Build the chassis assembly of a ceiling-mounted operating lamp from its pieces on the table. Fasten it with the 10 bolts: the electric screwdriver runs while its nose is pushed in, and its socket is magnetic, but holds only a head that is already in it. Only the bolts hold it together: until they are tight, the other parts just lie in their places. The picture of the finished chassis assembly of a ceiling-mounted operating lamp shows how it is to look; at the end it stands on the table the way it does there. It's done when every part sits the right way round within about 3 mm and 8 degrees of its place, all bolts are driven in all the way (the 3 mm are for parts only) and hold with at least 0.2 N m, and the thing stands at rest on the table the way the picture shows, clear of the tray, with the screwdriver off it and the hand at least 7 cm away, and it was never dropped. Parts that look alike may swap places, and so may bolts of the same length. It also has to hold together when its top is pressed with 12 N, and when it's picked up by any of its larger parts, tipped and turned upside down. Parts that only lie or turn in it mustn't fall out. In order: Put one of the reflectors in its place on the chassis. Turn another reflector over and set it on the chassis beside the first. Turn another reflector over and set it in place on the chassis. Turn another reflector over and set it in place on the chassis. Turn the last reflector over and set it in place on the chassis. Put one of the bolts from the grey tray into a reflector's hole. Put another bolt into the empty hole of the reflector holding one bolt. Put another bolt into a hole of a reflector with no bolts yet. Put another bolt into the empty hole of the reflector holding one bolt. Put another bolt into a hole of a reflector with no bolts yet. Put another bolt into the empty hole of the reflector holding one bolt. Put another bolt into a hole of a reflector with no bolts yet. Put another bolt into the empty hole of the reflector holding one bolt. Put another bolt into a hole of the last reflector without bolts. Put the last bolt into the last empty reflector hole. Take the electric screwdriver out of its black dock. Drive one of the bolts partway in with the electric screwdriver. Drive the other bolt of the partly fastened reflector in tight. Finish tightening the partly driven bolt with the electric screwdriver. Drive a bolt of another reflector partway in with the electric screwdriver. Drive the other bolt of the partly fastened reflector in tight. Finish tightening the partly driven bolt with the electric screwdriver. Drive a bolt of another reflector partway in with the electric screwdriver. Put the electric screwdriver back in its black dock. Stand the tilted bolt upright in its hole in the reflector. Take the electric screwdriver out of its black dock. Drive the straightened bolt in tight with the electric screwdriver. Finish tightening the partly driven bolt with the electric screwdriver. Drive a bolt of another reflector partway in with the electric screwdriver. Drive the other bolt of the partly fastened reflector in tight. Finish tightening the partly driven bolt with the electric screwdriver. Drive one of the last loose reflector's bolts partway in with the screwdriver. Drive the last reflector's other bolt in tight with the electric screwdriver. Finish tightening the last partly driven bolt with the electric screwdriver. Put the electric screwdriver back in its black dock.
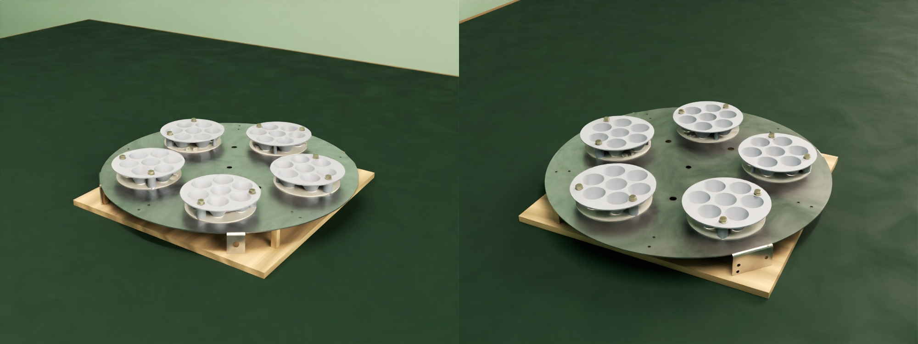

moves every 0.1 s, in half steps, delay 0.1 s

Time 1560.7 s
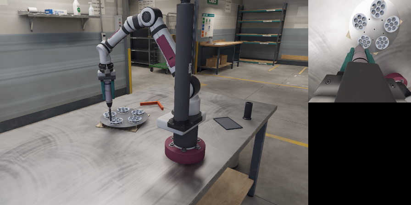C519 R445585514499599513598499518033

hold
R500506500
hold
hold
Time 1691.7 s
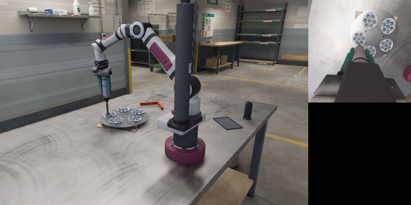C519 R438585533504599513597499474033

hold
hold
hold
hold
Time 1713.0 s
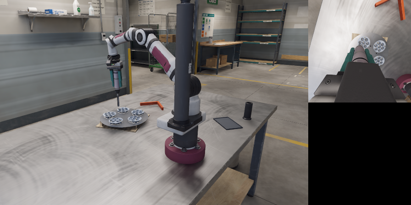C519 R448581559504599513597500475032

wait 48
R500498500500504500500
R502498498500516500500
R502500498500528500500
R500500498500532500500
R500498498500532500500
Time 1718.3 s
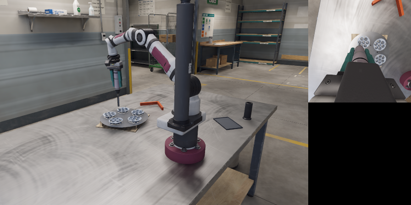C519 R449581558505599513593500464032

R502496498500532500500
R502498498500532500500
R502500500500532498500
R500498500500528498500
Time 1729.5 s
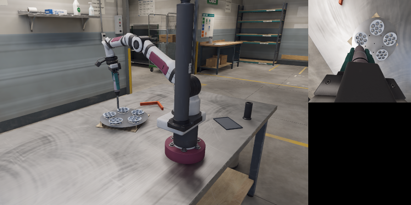C519 R449583557513599506544500410032

hold
hold
hold
hold
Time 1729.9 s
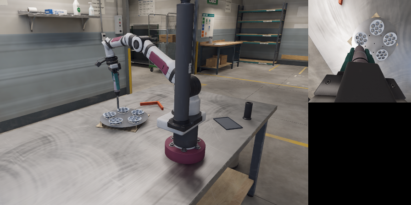C519 R449583557513599506544500410032

hold
hold
hold
hold
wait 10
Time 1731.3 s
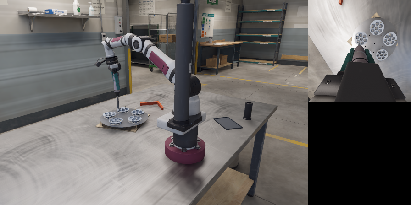C519 R449583557513599506544500410032

hold
hold
hold
hold
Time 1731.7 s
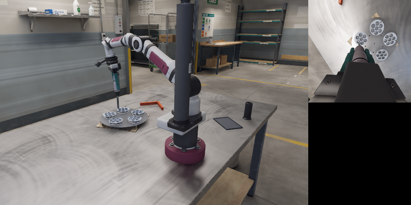C519 R449583557513599506544500410032

hold
hold
hold
hold
hold
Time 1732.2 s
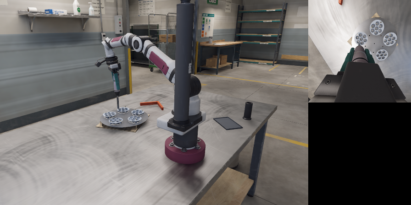C519 R449583557513599506544500410032

hold
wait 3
R498498498
hold
hold
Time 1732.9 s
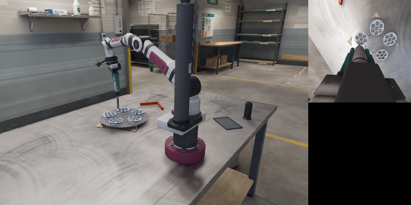C519 R448583557513599506544500410032

R500502500
hold
hold
R500500500
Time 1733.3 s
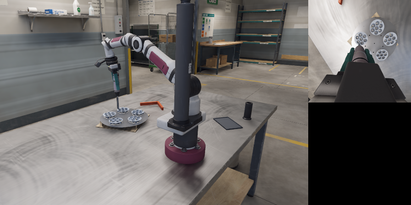C519 R448584557513599506544500410032

hold
hold
hold
hold
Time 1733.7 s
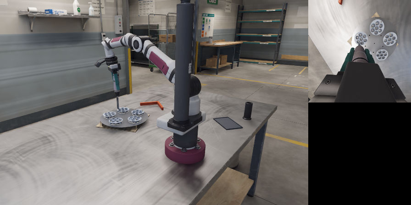C519 R448584557513599506544500410032

hold
hold
hold
hold
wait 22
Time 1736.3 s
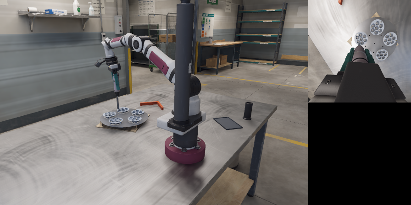C519 R448584557513599506544500410032

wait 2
R500502500
R500506500
R500508500
R500510500
hold
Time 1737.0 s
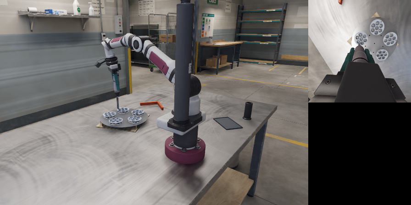C519 R448584557513599506544500410032

hold
hold
hold
hold
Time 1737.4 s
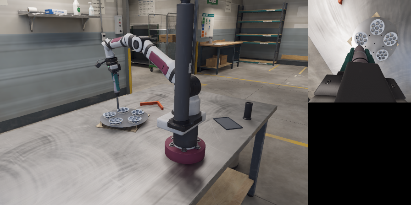C519 R448585557513599506544500410032

hold
R500508500
hold
R500506500
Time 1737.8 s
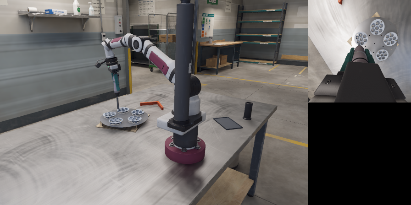C519 R448585557513599506544500410032

hold
hold
hold
hold
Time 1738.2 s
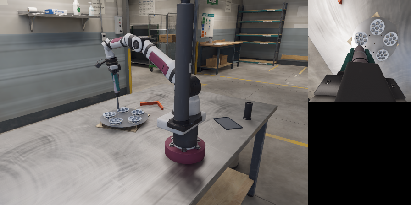C519 R448585557513599506544500410032

hold
hold
hold
hold
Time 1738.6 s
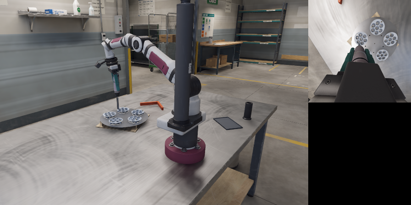C519 R448585557513599506544500410032

hold
hold
hold
hold
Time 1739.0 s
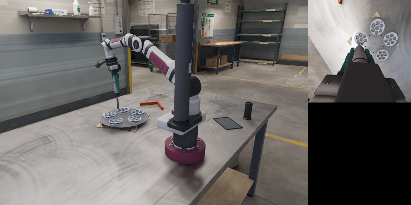C519 R448585557513599506544500410032

hold
hold
hold
hold
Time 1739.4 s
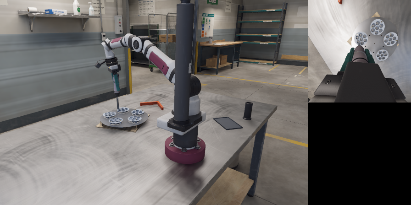C519 R448585557513599506544500410032

hold
hold
hold
hold
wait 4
